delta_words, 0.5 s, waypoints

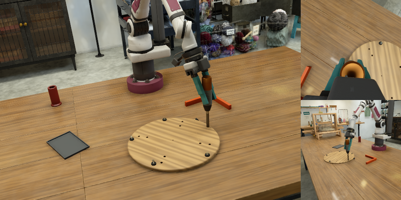R 146 506 987, 27 92 -30, -74 0 -68, 32. Camera 634, -5 45 89, 99 10 0

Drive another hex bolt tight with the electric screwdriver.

R left 4 down 5 near 1 tipright 1 close 32
